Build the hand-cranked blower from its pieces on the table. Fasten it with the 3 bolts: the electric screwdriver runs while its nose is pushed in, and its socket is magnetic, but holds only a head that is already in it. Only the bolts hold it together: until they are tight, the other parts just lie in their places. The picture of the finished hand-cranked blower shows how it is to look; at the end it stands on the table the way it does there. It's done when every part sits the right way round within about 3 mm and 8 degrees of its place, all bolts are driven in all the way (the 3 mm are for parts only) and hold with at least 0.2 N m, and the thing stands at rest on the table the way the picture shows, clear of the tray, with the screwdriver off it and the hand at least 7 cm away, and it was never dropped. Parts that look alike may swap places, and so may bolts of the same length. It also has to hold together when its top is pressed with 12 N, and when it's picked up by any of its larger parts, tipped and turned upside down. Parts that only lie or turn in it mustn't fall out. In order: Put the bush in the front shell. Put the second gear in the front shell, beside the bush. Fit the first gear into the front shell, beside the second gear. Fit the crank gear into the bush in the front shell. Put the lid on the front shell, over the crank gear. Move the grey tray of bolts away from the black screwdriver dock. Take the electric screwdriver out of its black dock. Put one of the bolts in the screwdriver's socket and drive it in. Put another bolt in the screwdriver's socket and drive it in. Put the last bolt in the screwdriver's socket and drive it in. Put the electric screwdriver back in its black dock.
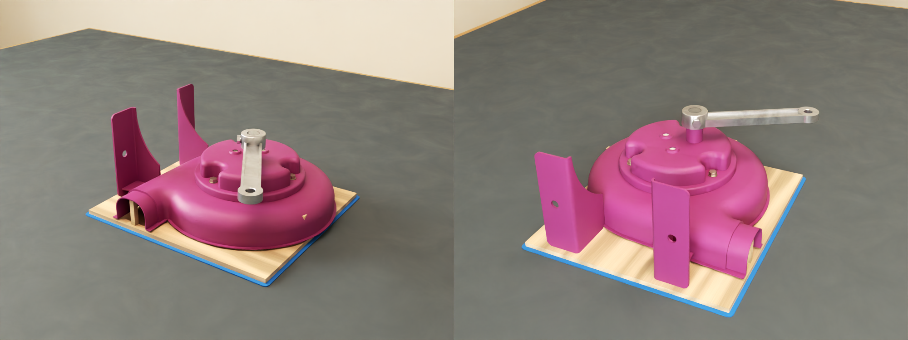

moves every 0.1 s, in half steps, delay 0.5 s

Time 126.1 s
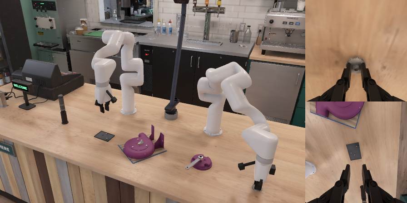C526 R427684603500600500434500425028e451598704 L629732493500600500532500595024e589619576

hold
hold
hold
hold
hold
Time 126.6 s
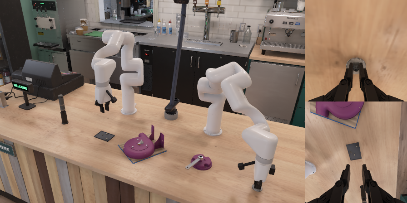C526 R427684603500600500434500425028e451598704 L628732494500600500532500595014e589619576

hold
hold
hold
hold
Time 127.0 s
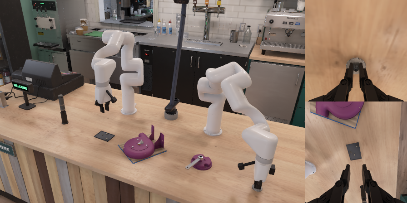C526 R427684603500600500434500425028e451598704 L628732494500600500532500595013e589619576

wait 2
L500498500
L500484500
L498466501
L488454507500504500500
L472454515500508500500
L446460526500516500500
L423466539502524499500
L407474547502528499500
L407478547500528500500e500468564
